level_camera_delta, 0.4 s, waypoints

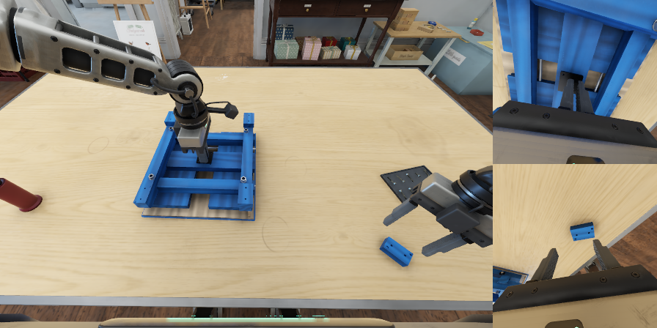R 323 384 123, -26 95 -15, 68 7 -73, 67. L -114 391 332, 1 100 0, -4 0 -100, 7. Base. Head 0 52. Camera 457, 0 79 61, 100 0 0

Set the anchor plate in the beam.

R512521489496498492500 L500500500500500500493 B500500500
